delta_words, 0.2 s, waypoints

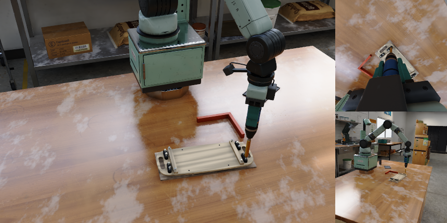R 246 592 776, 1 100 0, -34 0 -94, 36. Camera 1541, 0 59 81, 100 0 0

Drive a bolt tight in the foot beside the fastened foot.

R up 1 near 1 tipaway 0 close 10
